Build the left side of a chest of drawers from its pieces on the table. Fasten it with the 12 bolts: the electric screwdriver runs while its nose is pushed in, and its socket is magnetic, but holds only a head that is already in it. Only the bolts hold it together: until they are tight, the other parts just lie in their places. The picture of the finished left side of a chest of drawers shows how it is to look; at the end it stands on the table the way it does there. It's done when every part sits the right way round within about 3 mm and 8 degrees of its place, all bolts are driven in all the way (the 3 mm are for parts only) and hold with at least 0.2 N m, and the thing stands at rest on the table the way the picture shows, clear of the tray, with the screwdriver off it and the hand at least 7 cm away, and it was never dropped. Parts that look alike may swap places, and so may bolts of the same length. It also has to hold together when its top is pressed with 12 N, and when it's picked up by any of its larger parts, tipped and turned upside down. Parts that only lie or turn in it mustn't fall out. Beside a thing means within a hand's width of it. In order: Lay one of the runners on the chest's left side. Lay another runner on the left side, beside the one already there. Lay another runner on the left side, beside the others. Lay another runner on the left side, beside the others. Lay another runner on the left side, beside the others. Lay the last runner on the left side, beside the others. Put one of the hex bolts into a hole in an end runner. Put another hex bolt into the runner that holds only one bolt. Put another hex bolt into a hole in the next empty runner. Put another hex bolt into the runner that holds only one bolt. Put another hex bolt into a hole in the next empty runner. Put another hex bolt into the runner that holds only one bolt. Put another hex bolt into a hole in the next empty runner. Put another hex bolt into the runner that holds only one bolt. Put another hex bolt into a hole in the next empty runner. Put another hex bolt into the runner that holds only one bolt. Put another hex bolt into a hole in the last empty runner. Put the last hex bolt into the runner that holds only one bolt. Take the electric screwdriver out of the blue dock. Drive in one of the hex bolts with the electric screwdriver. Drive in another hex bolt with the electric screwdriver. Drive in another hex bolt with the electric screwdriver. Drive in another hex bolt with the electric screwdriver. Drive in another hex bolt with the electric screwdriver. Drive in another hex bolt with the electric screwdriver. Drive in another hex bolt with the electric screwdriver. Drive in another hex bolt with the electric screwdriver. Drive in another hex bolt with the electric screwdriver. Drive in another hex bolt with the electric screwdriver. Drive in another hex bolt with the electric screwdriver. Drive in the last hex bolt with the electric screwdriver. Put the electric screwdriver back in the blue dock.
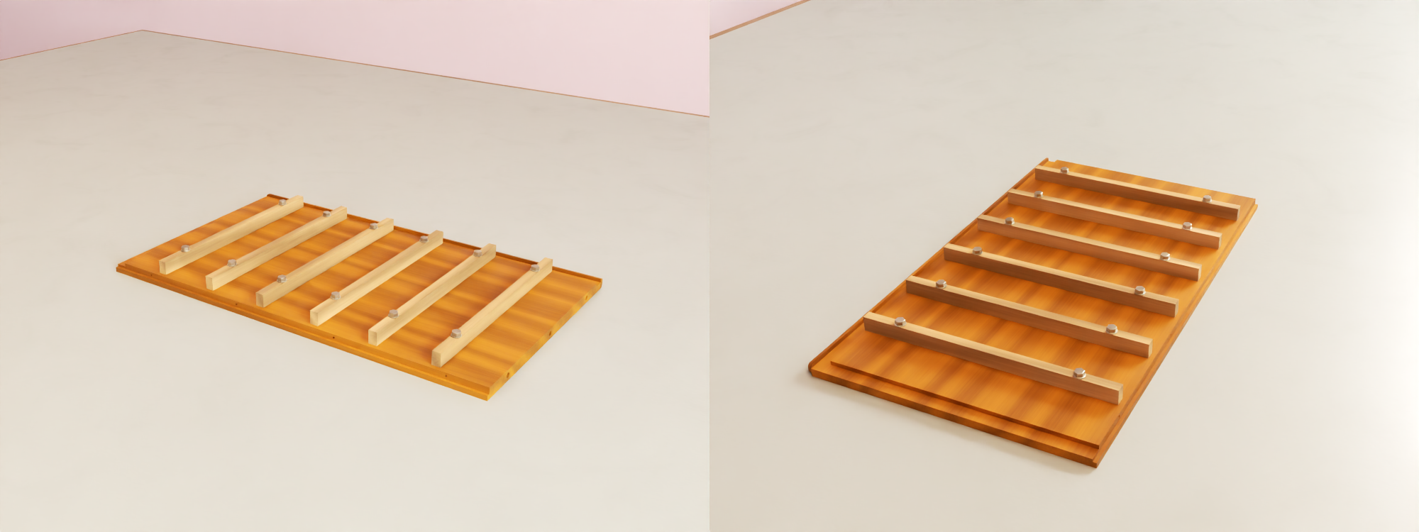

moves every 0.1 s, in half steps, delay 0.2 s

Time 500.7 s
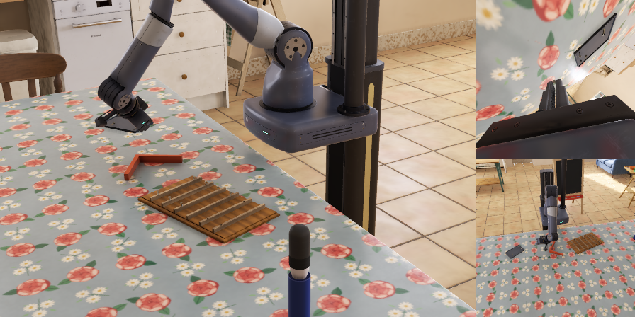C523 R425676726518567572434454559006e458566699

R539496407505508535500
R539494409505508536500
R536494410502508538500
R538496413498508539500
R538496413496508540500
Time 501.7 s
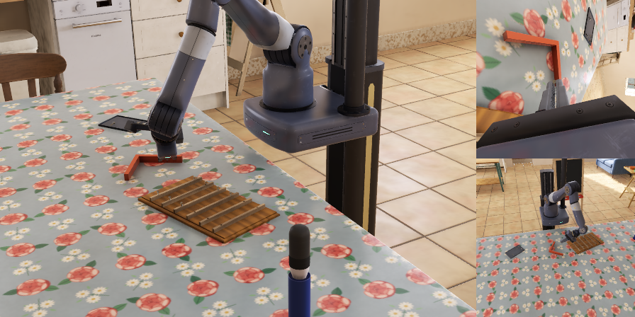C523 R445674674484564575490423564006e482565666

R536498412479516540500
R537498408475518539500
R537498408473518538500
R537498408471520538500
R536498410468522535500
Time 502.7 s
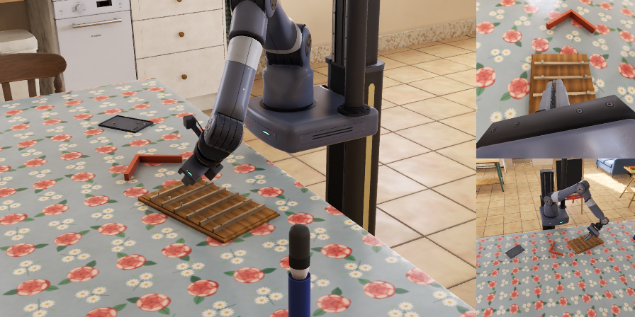C523 R463673623458572555560477577006e506571649

R511526466485510510500
R505530483492506506500
R502526494
R500518500498500499500
R501508502
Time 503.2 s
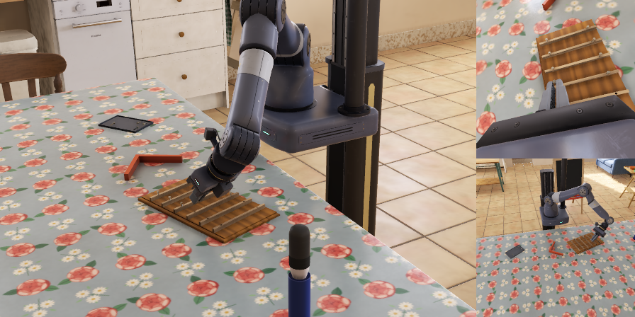C523 R468678610454575548572500570006e510578644

hold
R501500502
hold
hold
R499498502
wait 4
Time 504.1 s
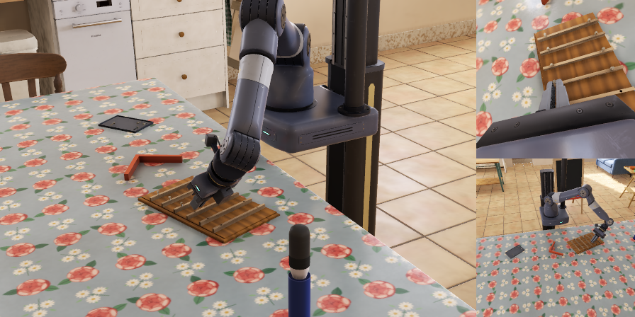C523 R468681610454575547572500570006e509580643

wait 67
R499500502
R499508504
R499514504
hold
R499502502
hold
hold
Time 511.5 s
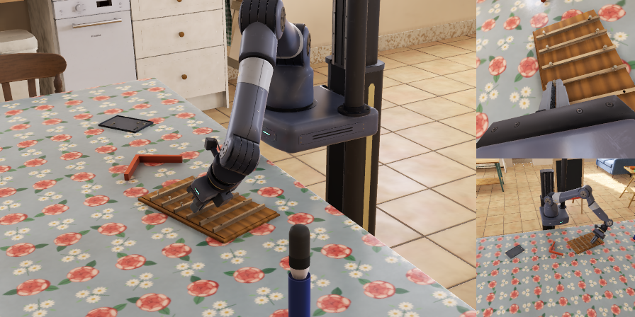C523 R468683610454575547572500570006e509581643

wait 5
R501502502
R501506502
R499508502
R499508502
R499508502
R499508502
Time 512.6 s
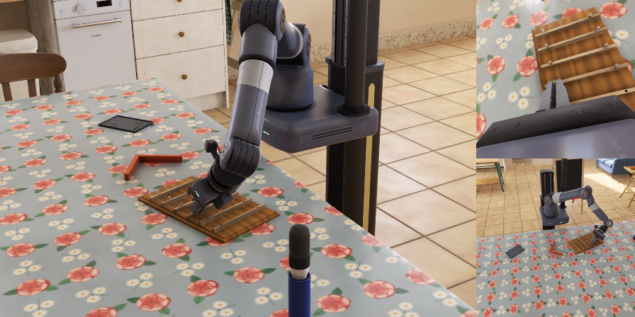C523 R468685610454575547572500570006e509582642

hold
R501500502
hold
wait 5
R499500502500500500514
R499500502500500500510
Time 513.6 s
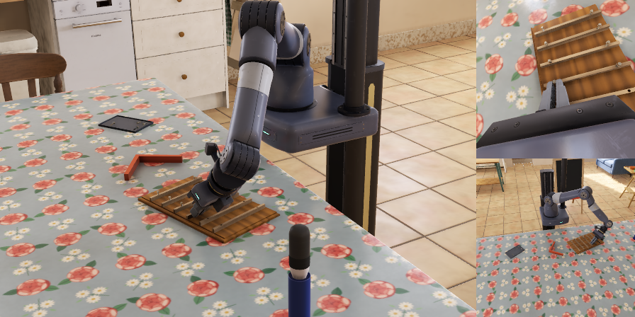C523 R468686610454575547572500570006e509584642

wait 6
R501498502
hold
hold
hold
hold
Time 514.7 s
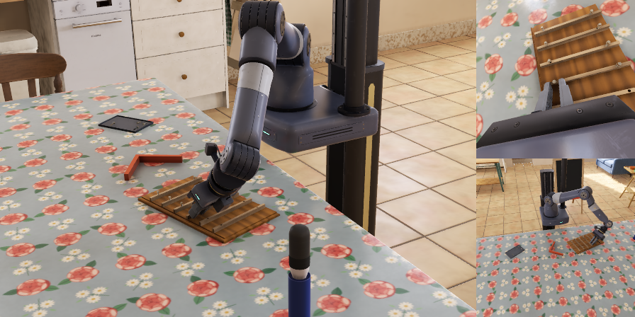C523 R468687610454575547572500570016e509584642

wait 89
R499492502
R499484502
R499472504
R498460508502498499500
R495454519508494494500
R488456536513488489500
R480468559522482481500
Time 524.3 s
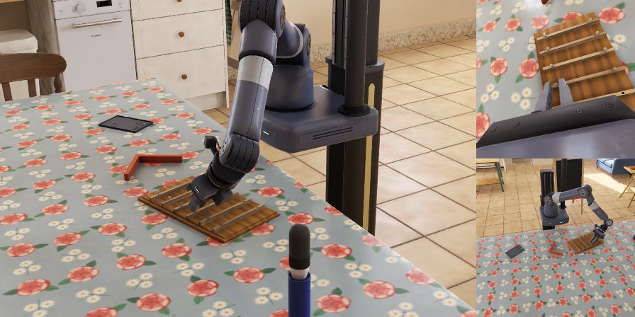C523 R468681610454575548571499570016e509580643

R474482576529478475500
R470490589535476470500
R470492598536476466500
R470494600532476463500
R468496599531478463500
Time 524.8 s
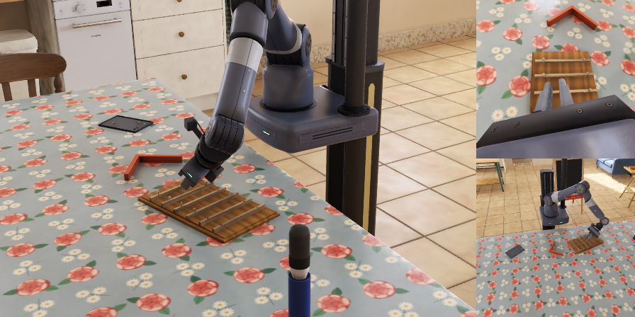C523 R462674627460572556555470578016e504571650

R466498599529480462500
R466498597525480459500
R466496597523482459500
R468496597521484458500
R468496599518486457500
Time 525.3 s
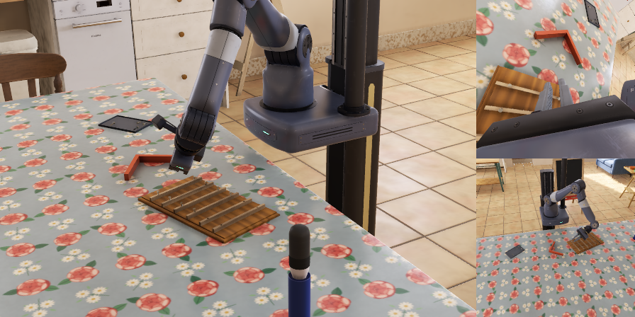C523 R453674654472567568520434573016e493565658

R468496599514488456500
R466498599511490457500
R466500599509490459500
R466498599505492458500
R467496595501492459500
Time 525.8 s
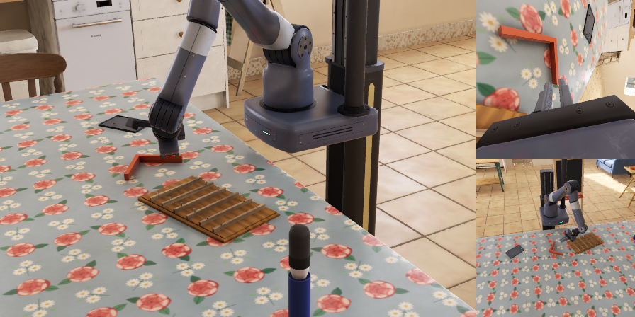C523 R444673681490565576481424562016e480563670

R467496595498492460500
R469496593495494464500
R469498595493494465500
R469498595490492466500
R469496593488492468500
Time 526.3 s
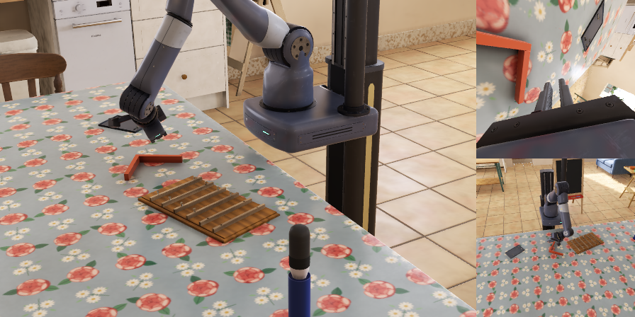C523 R435673707510565575450438560016e467562686

R471496594487492470500
R473496596487490472500
R470496598486490474500
R466496597483488477500
R465500594483486477500
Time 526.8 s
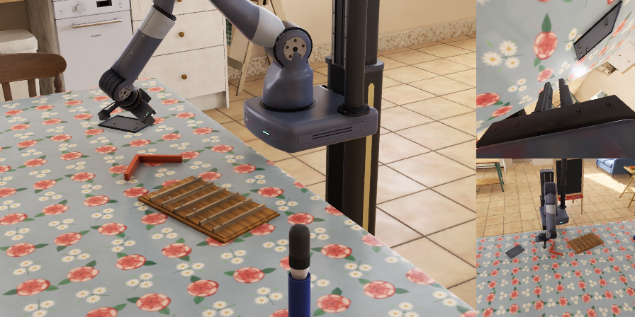C523 R427672733525568569430464561016e458562705

R467500595485486479500
R469500595484484481500
R471504585486484484500
R477512571489486487504
R485524550492490492500
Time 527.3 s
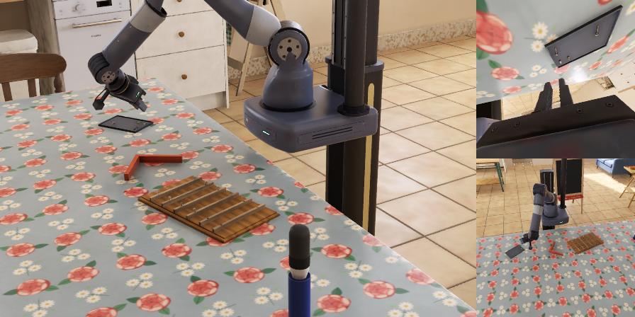C523 R418672760532573561417490555016e454565724

R490534530495494495500
R494538513499496498497
R498538506
R501530502
R502520501
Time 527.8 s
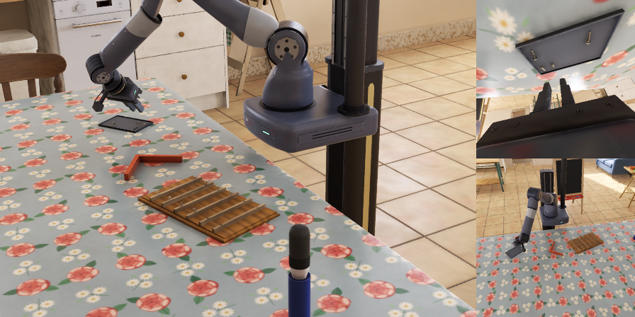C523 R414679772533574558413501549017e450572732

R502508501
hold
hold
hold
hold
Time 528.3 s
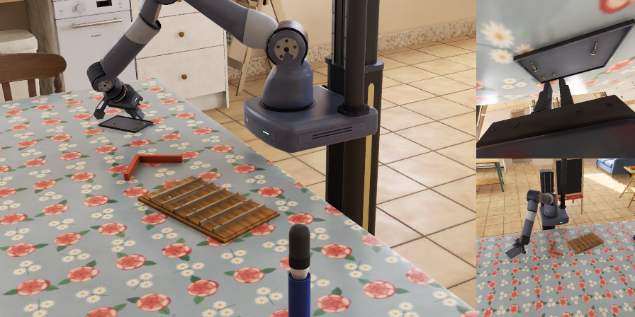C523 R414684773533574559413500549017e448575733

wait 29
R502500501500500500497
R500504500500498500500
R498510499499494502506
R499512498
R501512498500498500500
R500510500500498500500
R500506500
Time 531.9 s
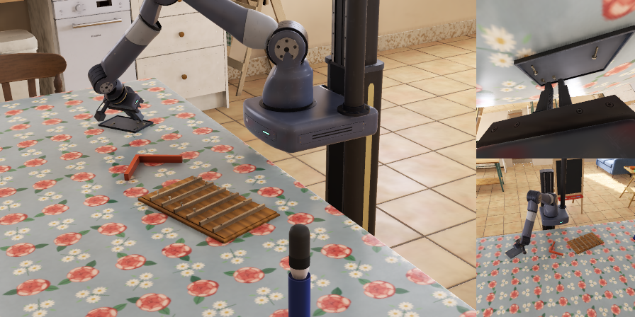C523 R413686772531574559411500546013e448576732

R502502501
R502500501500500500487
hold
hold
hold
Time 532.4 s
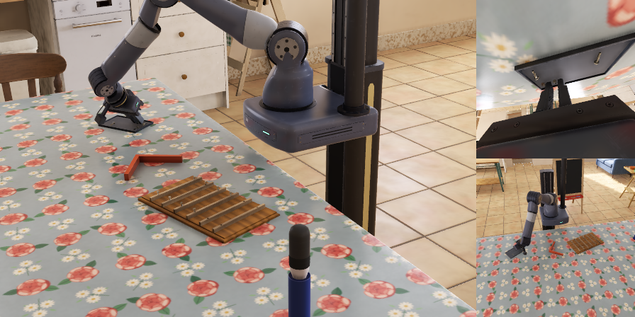C523 R413688772530574560411500546008e447577732

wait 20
R500494500
R500486500
R503472495
R509462490501504502500
R517458474505508505500
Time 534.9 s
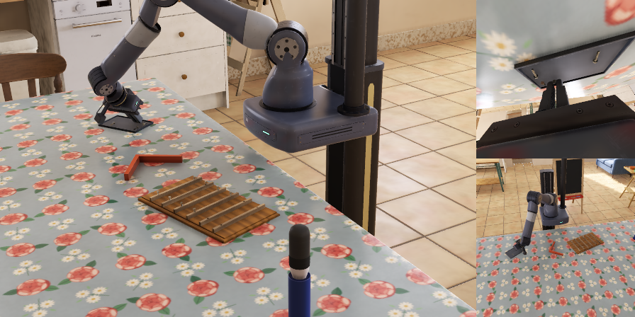C523 R413687772530574560411500546006e447577732

R526464455508512508500
R538474435511518513500
R547486423514522516500
R552494414518522519500
R553496410517520521500
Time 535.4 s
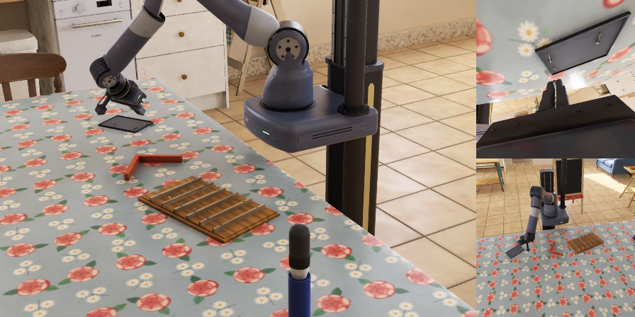C523 R419678763531573561416491553006e452568726

R553496409517518521500
R553496410517516523500
R552496412518514525500
R553494415518512527500
R552494414515510529500
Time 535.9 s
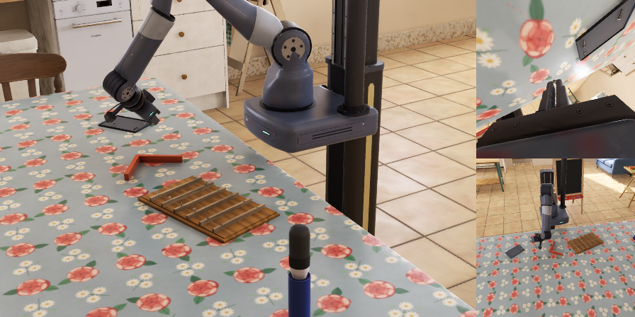C523 R432677738528568568431465563006e457563707

R551496410515508531500
R550496412514506533500
R552498412512504534500
R549498416509504537500
R549498416506504541500
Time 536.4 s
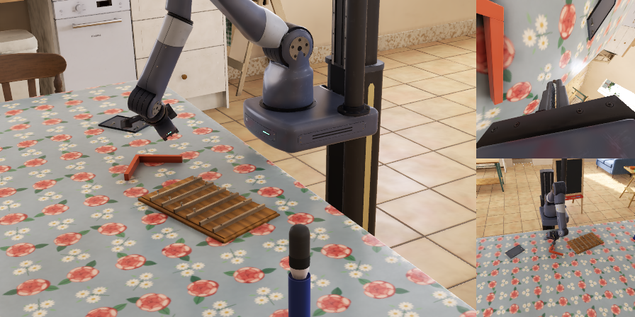C523 R446675713515562577450438560006e467562686

R552496412501502542500
R552494412497502543500
R552494414495504544500
R552496414490506545500
R552496414486508546500
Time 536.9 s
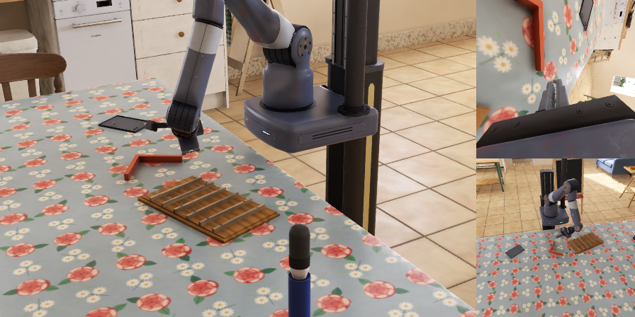C523 R459675688493560579479421558006e484561668

R551496416482510545500
R552496414476512543500
R550496414472514544500
R550496414470516542500
R548496413469518539500
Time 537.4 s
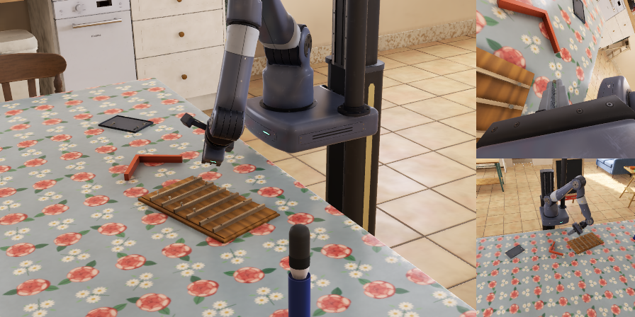C523 R474674664472563572518429568006e503561657

R548496413465522538500
R550498414462524535500
R552500414462526533500
R548502420463526530500
R538510434467522524500
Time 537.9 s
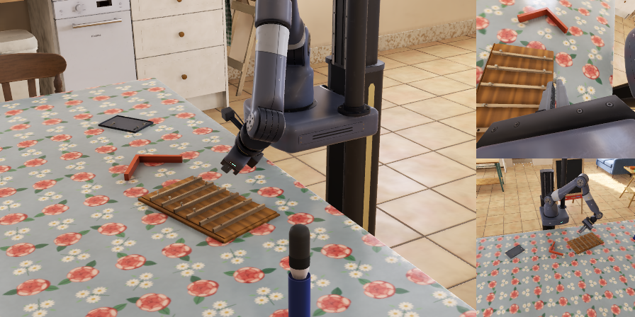C523 R487673639459570559553466578006e518562652

R530520450473518518500
R519528468483512510500
R508532484493506504500
R502528494
R500520500
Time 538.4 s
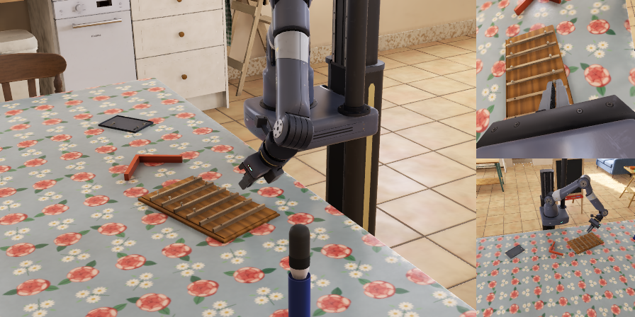C523 R497677622454575548571499570006e526567648

R499508502
R499502504
hold
hold
hold
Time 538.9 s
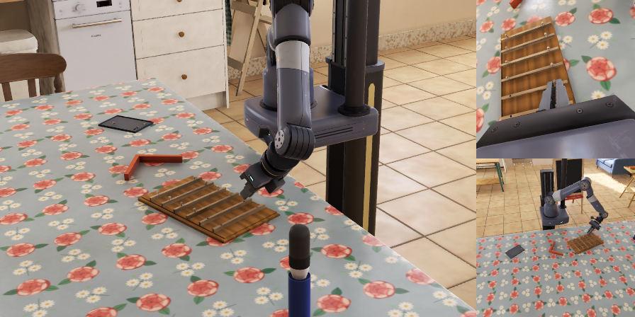C523 R497682621454575548572500570006e526571646

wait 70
R499502502
R499508502
R499510502
R499506502
hold
hold
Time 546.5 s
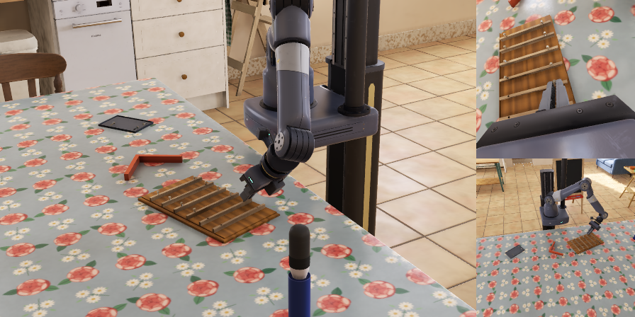C523 R497683622454575548572499570006e526572645

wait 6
R500502500
R500506500
R499508502
R499510502
R499508502
